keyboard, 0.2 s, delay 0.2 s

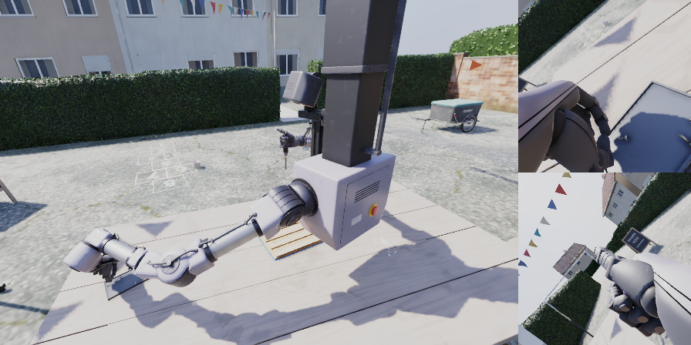R 99 384 1276, -62 -5 -78, -78 -7 62, 0, tips 65 96 80, 21 35 64, 5 31 58, -11 29 54, -27 37 67. L -593 706 654, 0 100 0, 37 0 -93, 0, tips 15 -41 108, 21 -52 110, 5 -43 74, -11 -40 66, -27 -38 60. Base. Camera 734, -2 41 91, 100 5 0

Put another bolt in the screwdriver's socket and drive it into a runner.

L> f8 w1 thumb 0 -4 -2 index -1 4 -2 middle 0 0 -2 ring 0 0 -2 little 0 0 -2
